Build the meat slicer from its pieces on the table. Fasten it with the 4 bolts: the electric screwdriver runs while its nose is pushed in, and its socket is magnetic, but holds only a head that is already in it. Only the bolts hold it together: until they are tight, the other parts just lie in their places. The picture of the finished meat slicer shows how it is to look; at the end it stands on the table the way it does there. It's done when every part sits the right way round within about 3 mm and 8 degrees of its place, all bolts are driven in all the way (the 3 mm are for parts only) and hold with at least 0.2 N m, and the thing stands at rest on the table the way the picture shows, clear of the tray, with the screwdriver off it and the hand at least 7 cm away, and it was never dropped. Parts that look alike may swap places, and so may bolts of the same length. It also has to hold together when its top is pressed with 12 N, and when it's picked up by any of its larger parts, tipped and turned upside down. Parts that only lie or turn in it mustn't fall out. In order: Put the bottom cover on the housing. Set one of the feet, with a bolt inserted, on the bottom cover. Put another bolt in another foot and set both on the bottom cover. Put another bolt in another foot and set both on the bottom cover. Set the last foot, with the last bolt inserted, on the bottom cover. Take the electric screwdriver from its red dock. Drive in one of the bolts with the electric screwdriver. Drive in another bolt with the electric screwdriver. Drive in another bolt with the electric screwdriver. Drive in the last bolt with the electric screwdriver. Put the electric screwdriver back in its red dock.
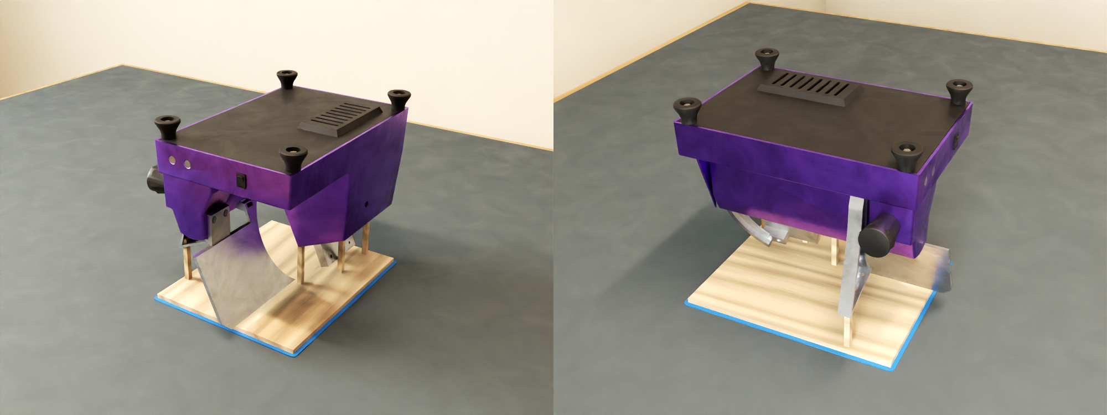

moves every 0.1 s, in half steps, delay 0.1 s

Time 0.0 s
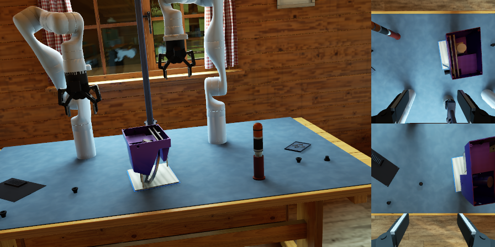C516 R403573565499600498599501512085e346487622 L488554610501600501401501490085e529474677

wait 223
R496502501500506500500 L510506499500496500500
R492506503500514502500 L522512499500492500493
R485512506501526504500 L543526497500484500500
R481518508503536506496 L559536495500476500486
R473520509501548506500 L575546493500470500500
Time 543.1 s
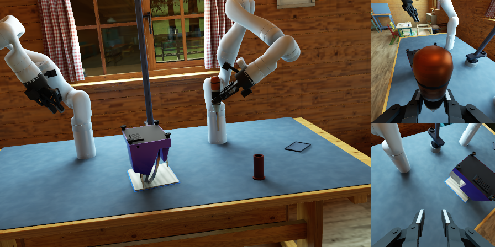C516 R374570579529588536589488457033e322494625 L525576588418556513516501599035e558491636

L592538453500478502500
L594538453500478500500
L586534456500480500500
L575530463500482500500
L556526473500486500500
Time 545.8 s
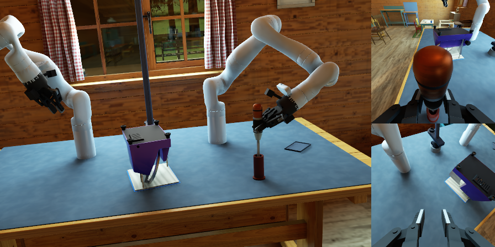C516 R374570579529588536589488457033e322494625 L558603571417555491490501599035e581513624

L502552498
L504550500
L502540502e504520484
L502530502
L500520500
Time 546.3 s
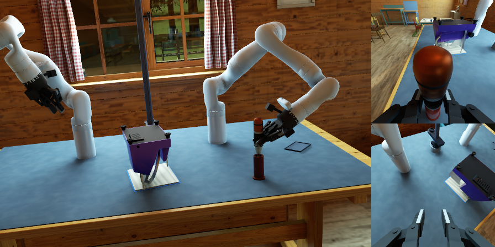C516 R374570579529588536589488457033e322494625 L558614571417555491490501599035e583518620

L500516500
L500510500
L500508500
L500506500
L500504500
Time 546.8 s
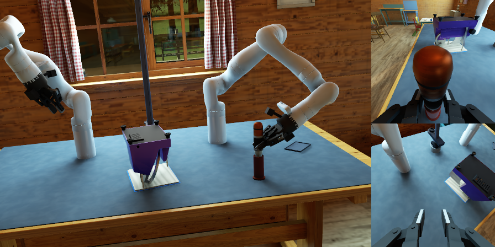C516 R374570579529588536589488457033e322494625 L558618571417555491490501599035e584521619

hold
hold
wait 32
L500500500502500500527
hold
hold
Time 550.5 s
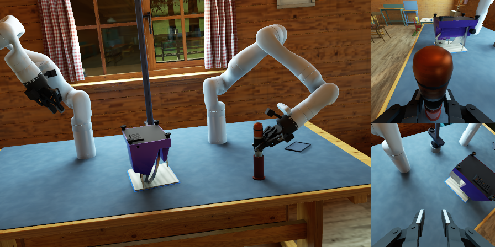C516 R374570579529588536589488457033e322494625 L558618571417555491490501599037e584521619

hold
L500500500
L504498500
L512494501
L522488503
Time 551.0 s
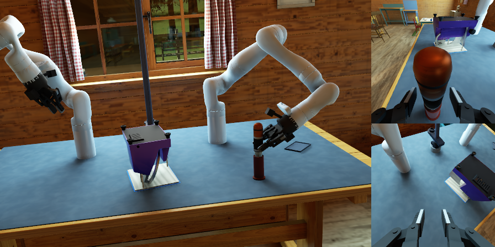C516 R374570579529588536589488457033e322494625 L559618571417555491490501599062e584521619

L530480504
L538474505
L546470506
L544472505500500500500
L538476505
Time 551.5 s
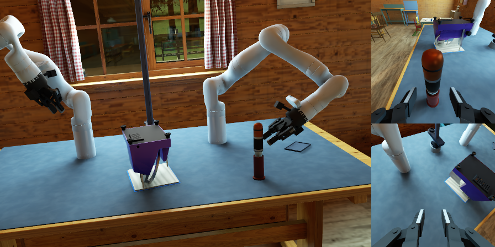C516 R374570579529588536589488457033e322494625 L568612573417555491489501599062e587521621

L528482501
L518488500
L508494501
hold
hold
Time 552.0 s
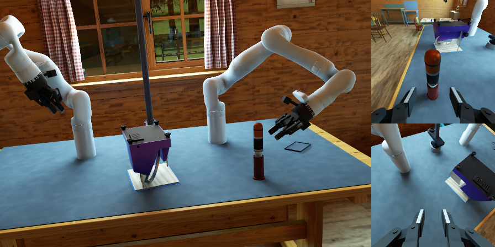C516 R374570579529588536589488457033e322494625 L574608573417555491490501599062e590522623

hold
hold
hold
hold
hold
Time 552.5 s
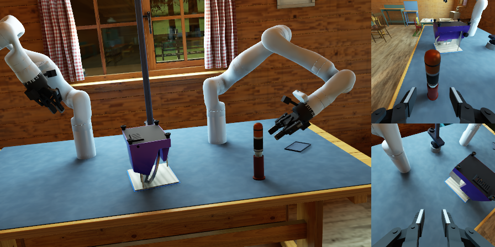C516 R374570579529588536589488457033e322494625 L574608573417555491490501599062e590522623

hold
hold
hold
hold
hold
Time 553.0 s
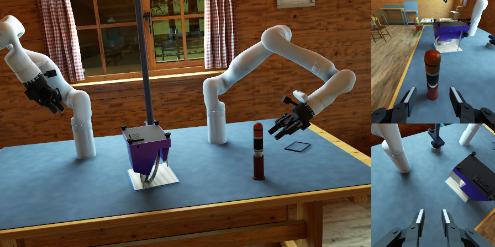C516 R374570579529588536589488457033e322494625 L574608573417555491490501599062e590522623

done
